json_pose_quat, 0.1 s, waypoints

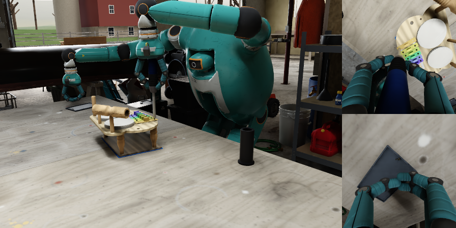R 548 -525 38, 0 -1 -100, 81 -58 1, 0, tips 0 -5 128, 12 4 129, -12 4 130. L 538 185 211, -5 0 -100, 70 -71 -3, 17, tips 0 18 145, 12 -18 146, -12 -14 147. Base. Camera 1105 1008 383, -59 -76 -26, -79 62 -3
{"right": {"position": [0.548, -0.525, 0.038], "rotation": [0.003, 0.890, 0.456, 0.001], "gripper": 0.000, "thumb": [0.000, -0.005, 0.128], "index": [0.012, 0.004, 0.129], "middle": [-0.012, 0.004, 0.130]}, "left": {"position": [0.538, 0.185, 0.211], "rotation": [0.008, -0.926, -0.378, 0.022], "gripper": 0.017, "thumb": [0.000, 0.018, 0.145], "index": [0.012, -0.018, 0.146], "middle": [-0.012, -0.014, 0.147]}, "base": [0.000, 0.000, 0.000]}

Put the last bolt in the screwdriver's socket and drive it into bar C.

{"right": {"position": [0.548, -0.525, 0.039], "rotation": [0.000, 0.890, 0.455, 0.001], "thumb": [0.000, -0.004, 0.127], "index": [0.012, 0.005, 0.129], "middle": [-0.012, 0.003, 0.129]}, "left": {"position": [0.538, 0.182, 0.211], "rotation": [0.008, -0.926, -0.378, 0.023], "gripper": 0.003, "thumb": [0.000, -0.008, 0.131], "index": [0.012, 0.008, 0.133], "middle": [-0.012, 0.000, 0.141]}, "base": [0.000, 0.000, 0.001]}
